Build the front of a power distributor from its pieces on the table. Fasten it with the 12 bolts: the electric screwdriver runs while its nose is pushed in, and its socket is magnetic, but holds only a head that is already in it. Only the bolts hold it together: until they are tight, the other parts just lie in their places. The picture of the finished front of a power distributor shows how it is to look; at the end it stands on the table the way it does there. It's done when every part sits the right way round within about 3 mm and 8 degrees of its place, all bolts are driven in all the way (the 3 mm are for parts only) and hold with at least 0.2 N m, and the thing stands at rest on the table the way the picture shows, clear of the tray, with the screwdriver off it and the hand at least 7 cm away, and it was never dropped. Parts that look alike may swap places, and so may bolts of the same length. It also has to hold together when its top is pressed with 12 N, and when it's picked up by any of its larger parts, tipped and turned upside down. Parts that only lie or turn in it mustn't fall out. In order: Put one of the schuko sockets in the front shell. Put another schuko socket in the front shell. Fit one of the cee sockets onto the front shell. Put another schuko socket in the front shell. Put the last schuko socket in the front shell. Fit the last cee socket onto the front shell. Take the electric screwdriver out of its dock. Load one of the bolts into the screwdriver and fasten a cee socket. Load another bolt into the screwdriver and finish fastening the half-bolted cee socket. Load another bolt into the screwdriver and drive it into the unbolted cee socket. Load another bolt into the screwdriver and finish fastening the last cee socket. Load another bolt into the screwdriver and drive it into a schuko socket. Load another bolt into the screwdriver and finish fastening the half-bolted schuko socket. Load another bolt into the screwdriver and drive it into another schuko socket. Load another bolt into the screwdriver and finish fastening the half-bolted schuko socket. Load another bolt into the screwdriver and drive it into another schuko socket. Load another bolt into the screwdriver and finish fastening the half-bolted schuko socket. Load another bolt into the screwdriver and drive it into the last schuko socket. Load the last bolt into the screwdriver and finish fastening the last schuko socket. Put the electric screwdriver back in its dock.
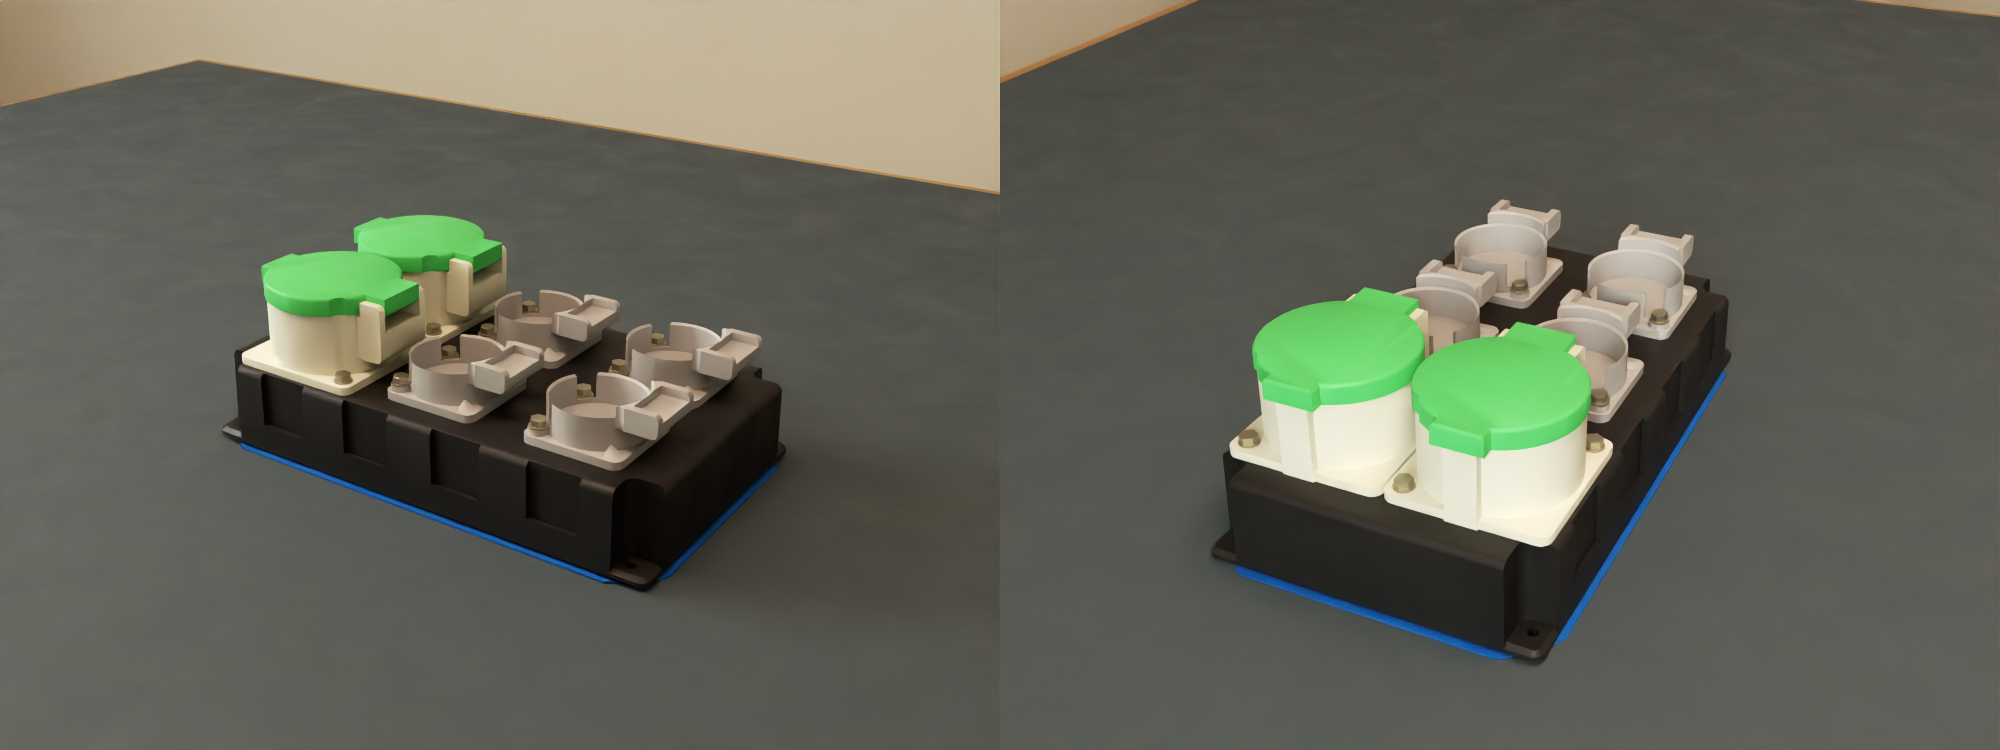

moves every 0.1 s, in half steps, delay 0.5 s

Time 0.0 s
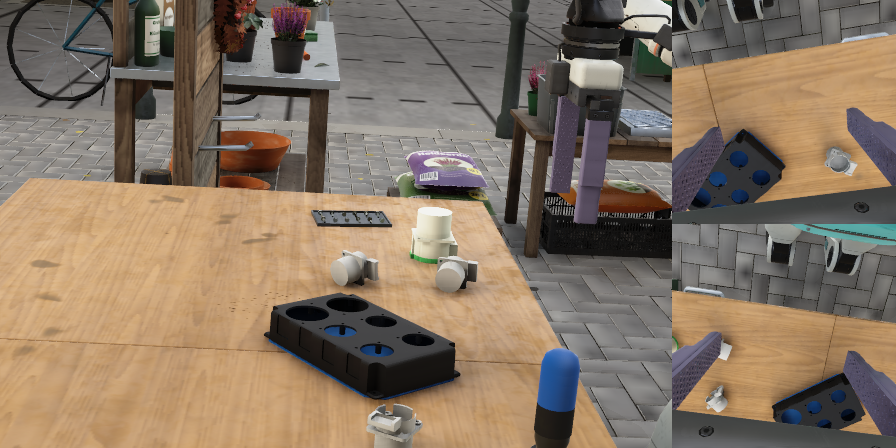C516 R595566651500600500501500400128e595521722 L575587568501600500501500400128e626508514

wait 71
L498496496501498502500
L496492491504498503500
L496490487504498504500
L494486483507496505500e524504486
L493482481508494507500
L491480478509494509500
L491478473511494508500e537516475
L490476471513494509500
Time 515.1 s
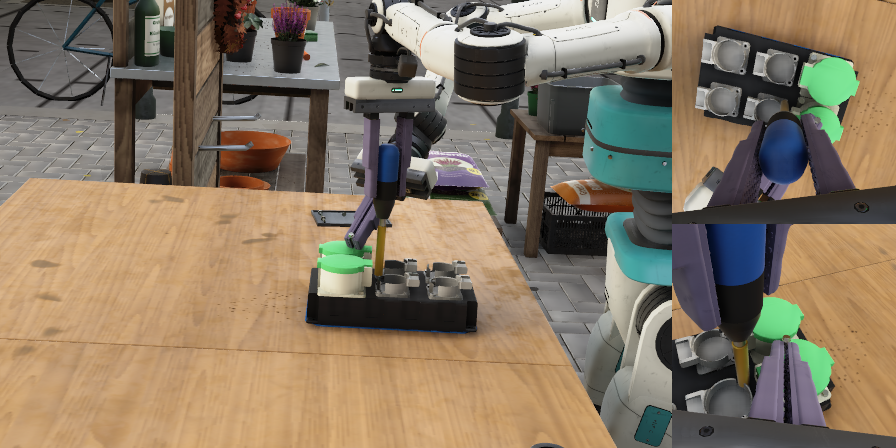C516 R514630662459559431414500551003e565557772 L525610660502600496407501464036e550549592

hold
hold
hold
hold
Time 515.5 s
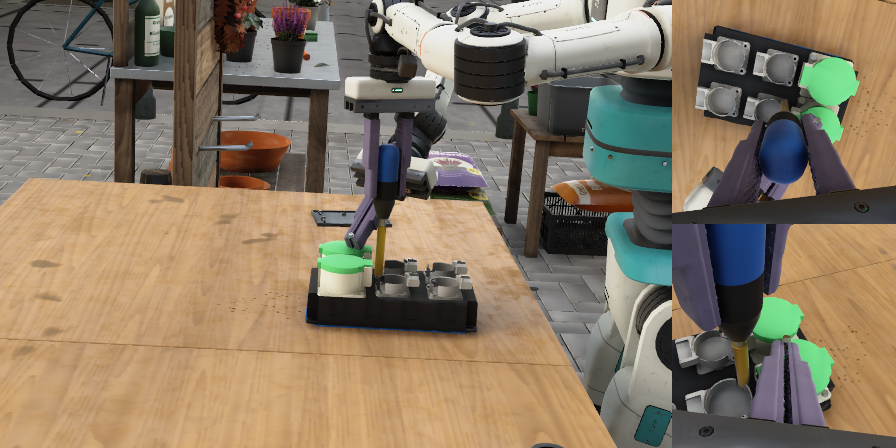C516 R514630662459559431414500551003e565557772 L525610660502600496407501464036e550549592

L497482504499496498500
L497484504499492498500
L496484504501488497500
L496484504501482497500
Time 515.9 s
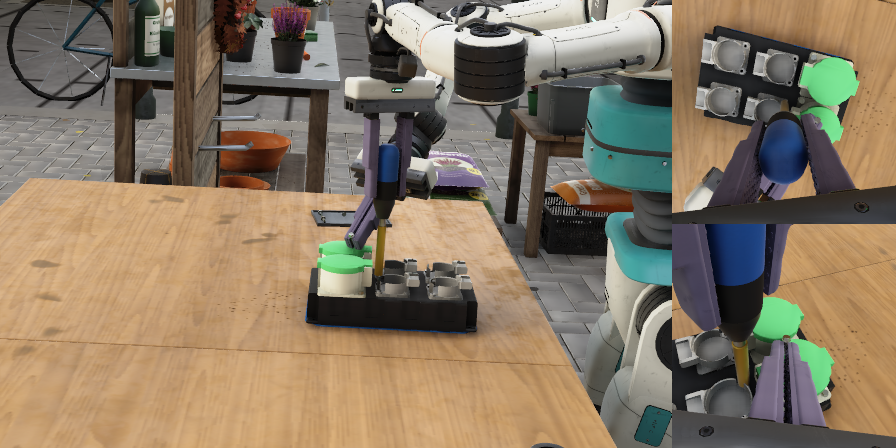C516 R514630662459559431414500551003e565557772 L525610660502600496407501464036e550549592

L496482504499476498500
L496482504499474498500
L496482504501472497500
L496482504501472497500
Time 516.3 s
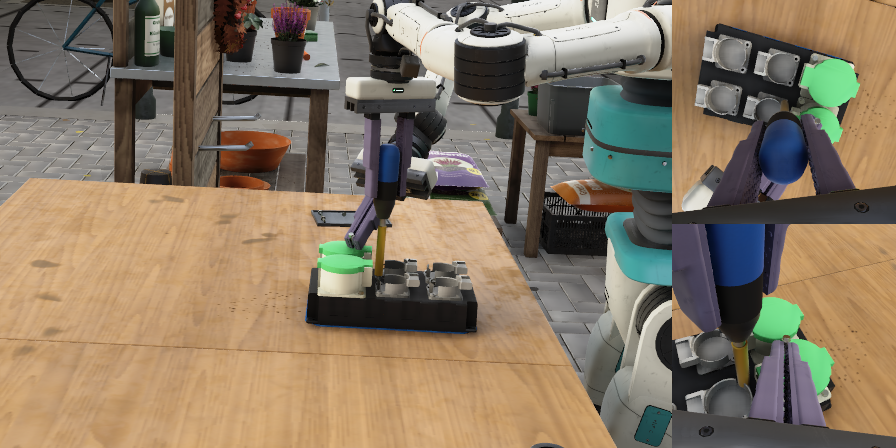C516 R514630662459559431414500551003e565557772 L525610660502600497408500461036e550550592

L496482504499472498500
L496482504499472498500
L496482504499472498500
L496482504500472500500
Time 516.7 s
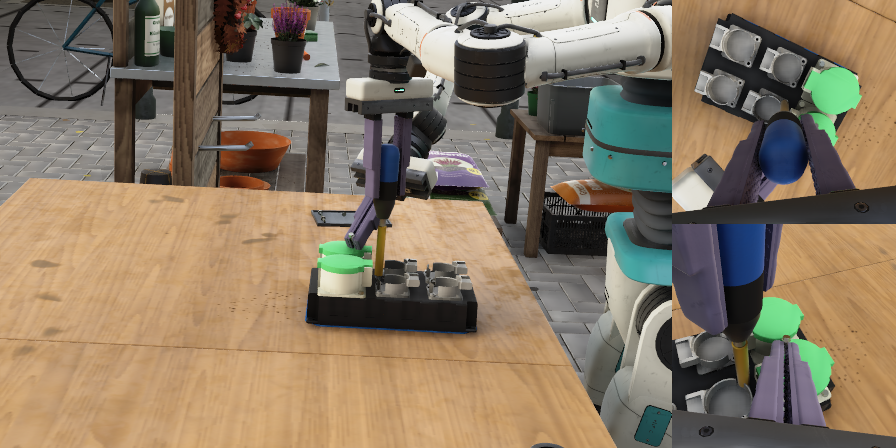C516 R514630662459559431414500551003e565557772 L525610660503600497416501445036e550550592

L496484504500474500500
L496484504501478497500
L496482504501486497500
L496482504
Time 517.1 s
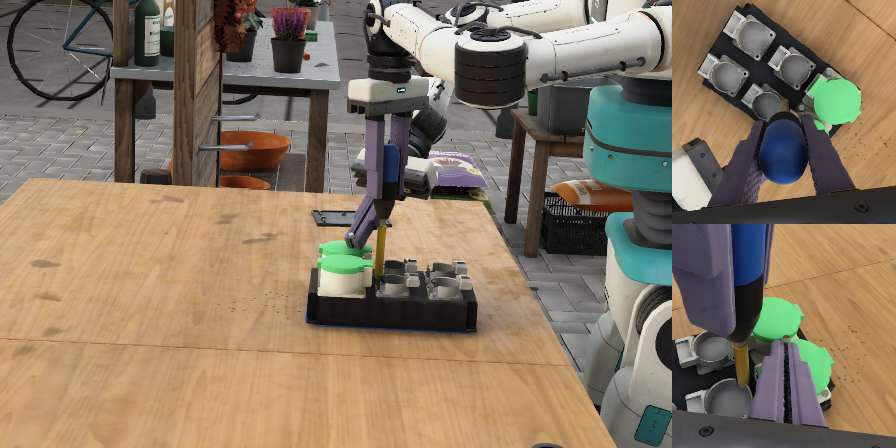C516 R514630662459559431414500551003e565557772 L525610660504600498430501429036e550551592

L496482504500500500500
hold
hold
hold
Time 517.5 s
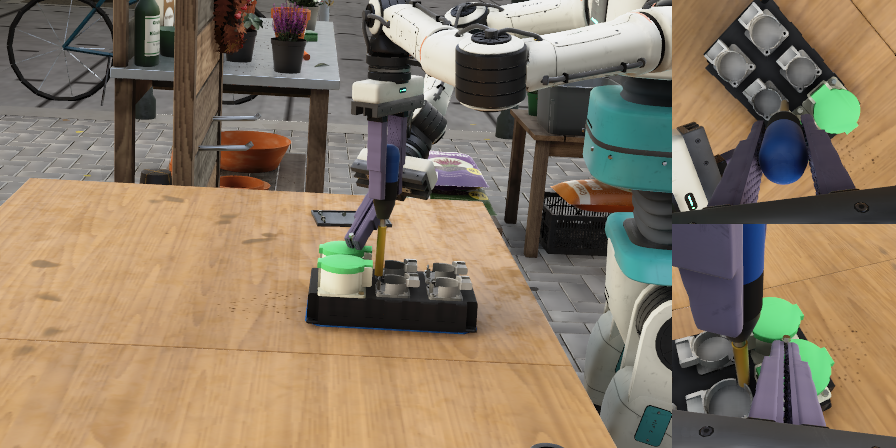C516 R514630662459559431414500551003e565557772 L525610660504600499443501418036e550551592

hold
hold
hold
hold
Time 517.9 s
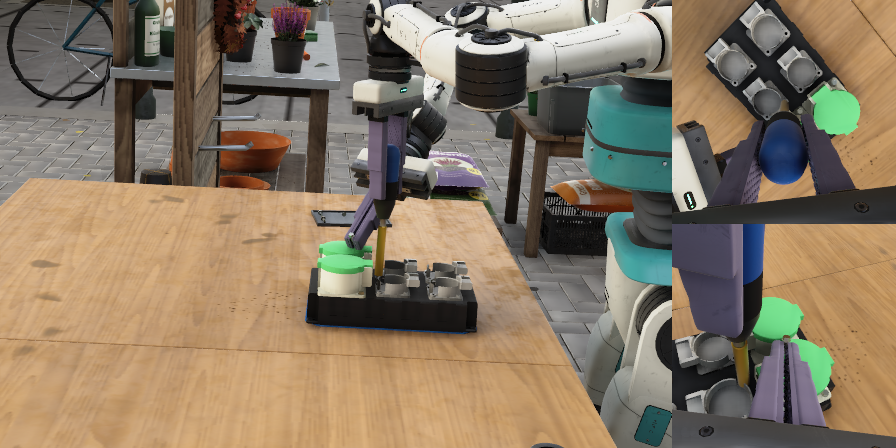C516 R514630662459559431414500551003e565557772 L525610660504600499443501418036e550551592

hold
hold
hold
hold
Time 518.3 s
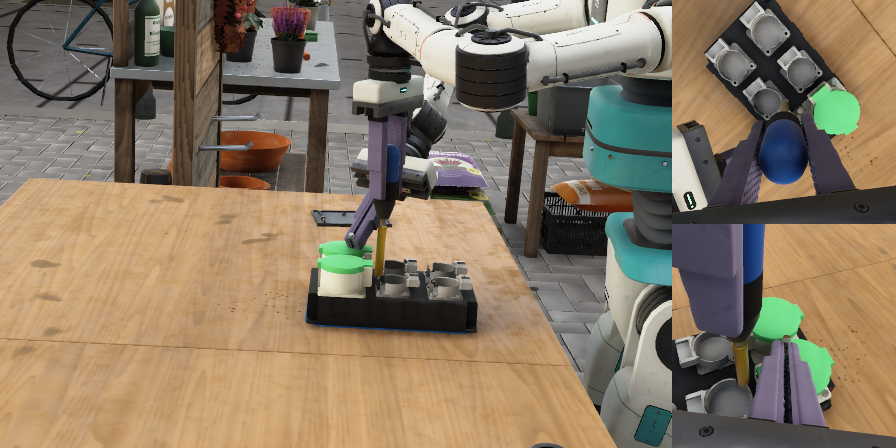C516 R514630662459559431414500551003e565557772 L525610660504600499443501418036e550551592

hold
hold
hold
hold
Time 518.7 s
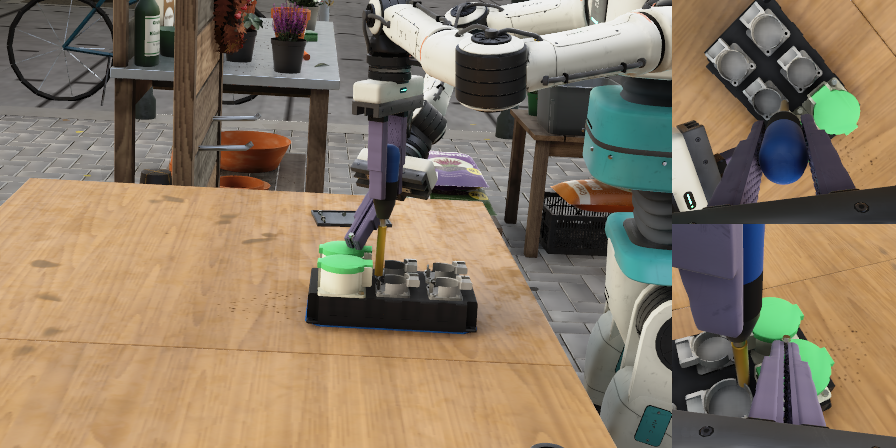C516 R514630662459559431414500551003e565557772 L525610660504600499444501417036e550551592

hold
hold
hold
hold
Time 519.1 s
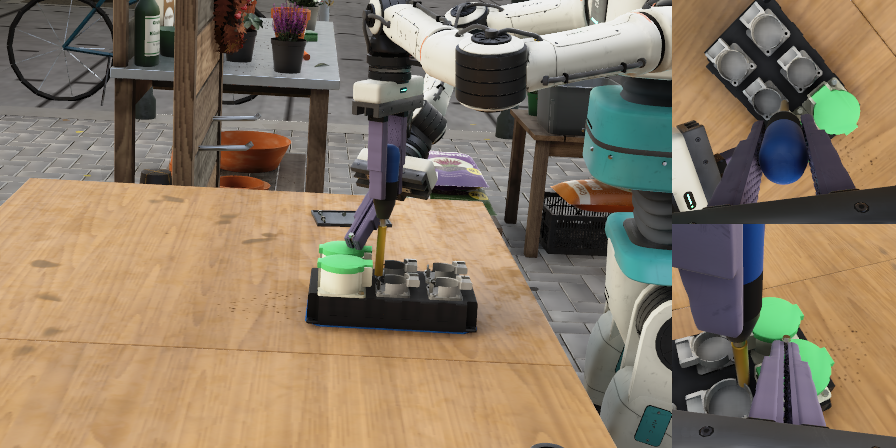C516 R514630662459559431414500551003e565557772 L525610660504600499443501418036e550551592

hold
hold
hold
hold
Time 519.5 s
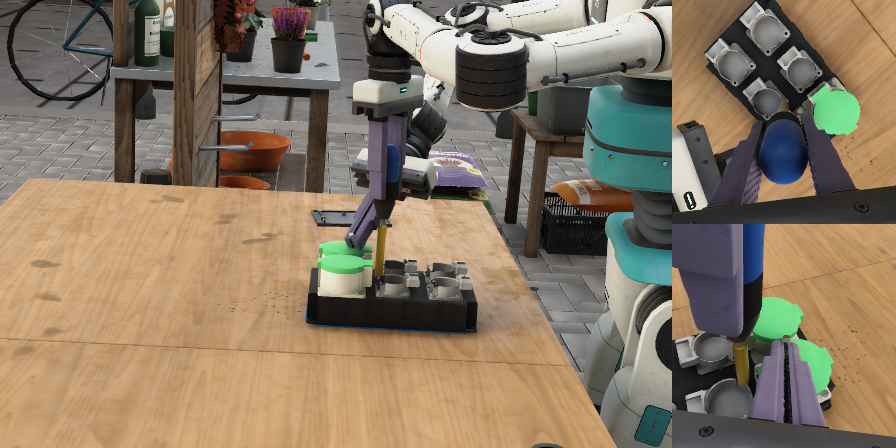C516 R514630662459559431414500551003e565557772 L525610660504600499443501418036e550551592

hold
hold
hold
hold
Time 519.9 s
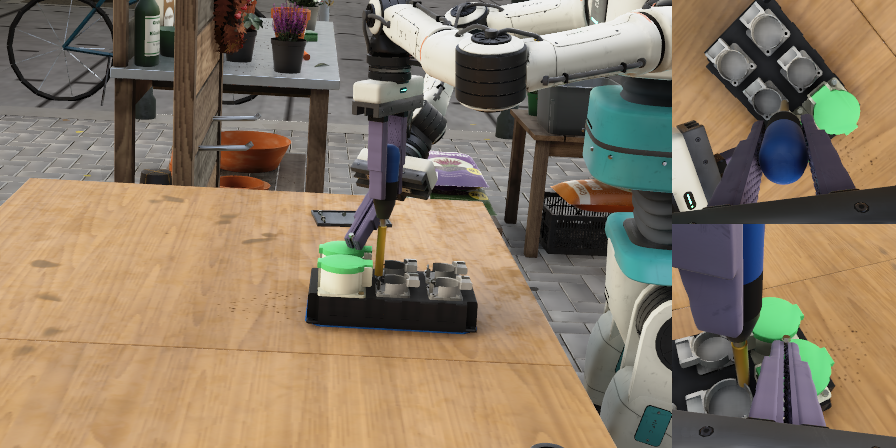C516 R514630662459559431414500551003e565557772 L525610660504600499443501418036e550551592

hold
hold
hold
hold
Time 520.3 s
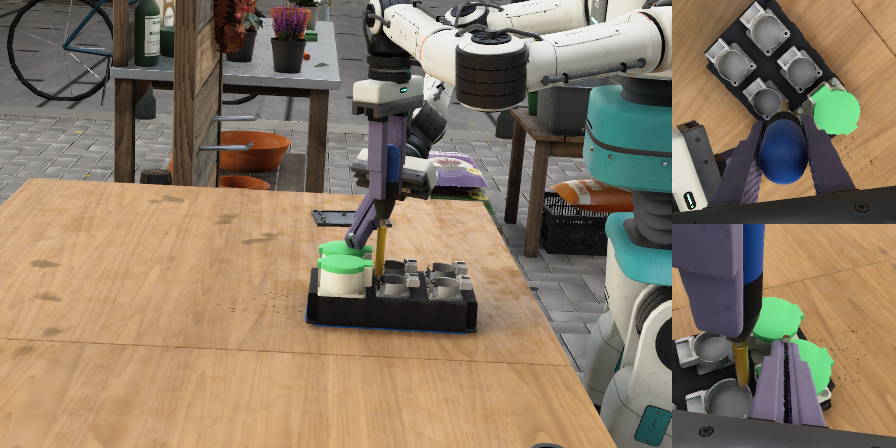C516 R514630662459559431414500551003e565557772 L525610660504600499443501418036e550551592

hold
hold
hold
hold
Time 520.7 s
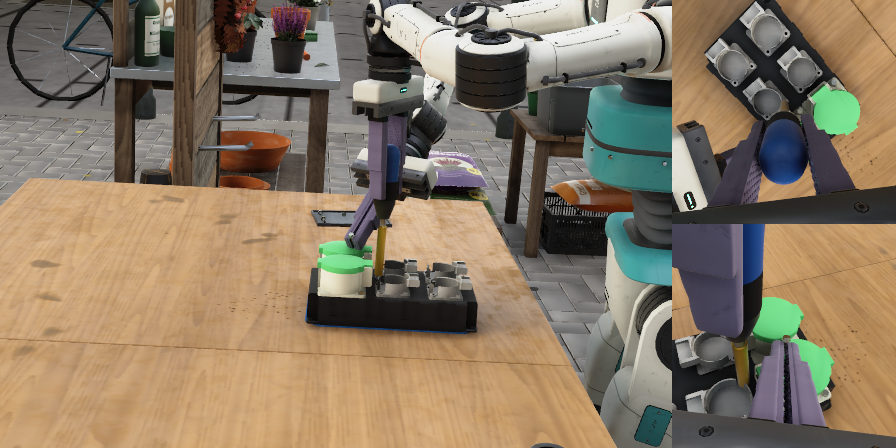C516 R514630662459559431414500551003e565557772 L525610660504600499443501418036e550551592

hold
hold
hold
hold
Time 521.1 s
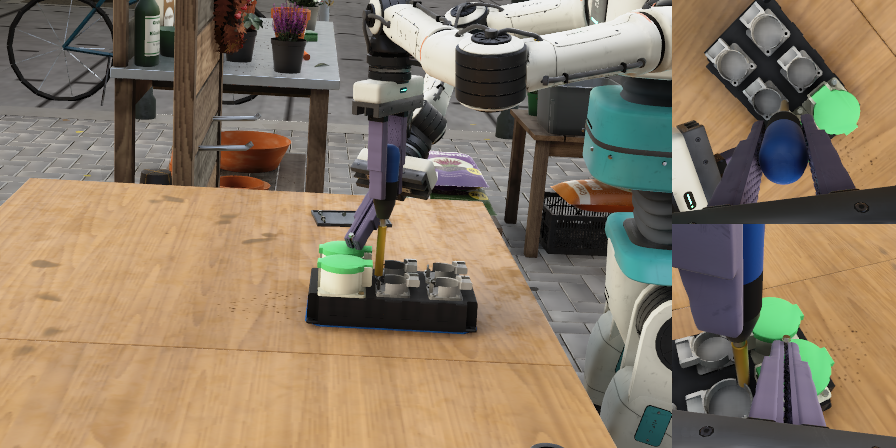C516 R514630662459559431414500551003e565557772 L525610660504600499443501418036e550551592

hold
hold
hold
hold
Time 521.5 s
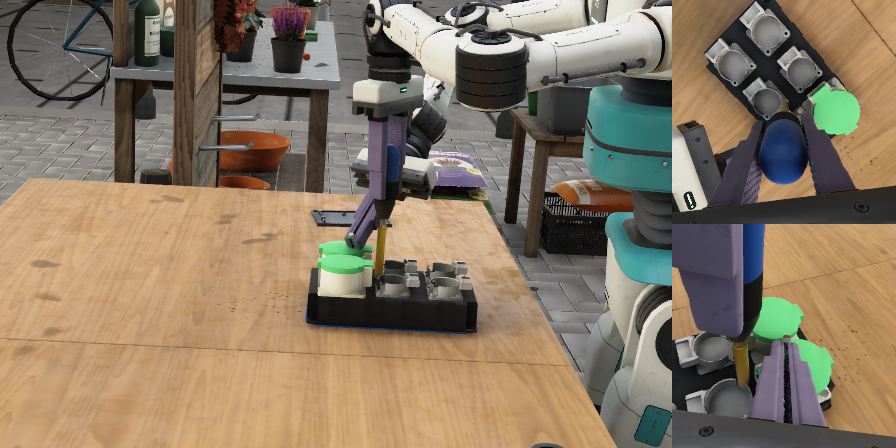C516 R514630662459559431414500551003e565557772 L525610660504600499443501418036e550551592

hold
hold
hold
hold
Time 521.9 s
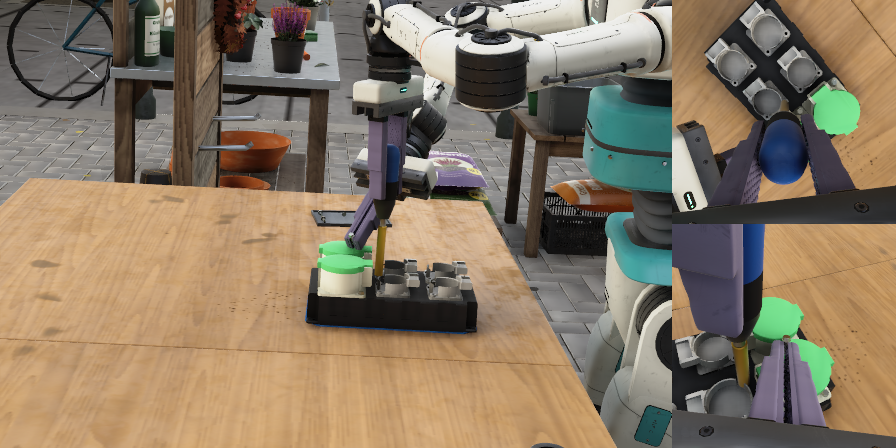C516 R514630662459559431414500551003e565557772 L525610660504600499444501417036e550551592

hold
hold
hold
hold
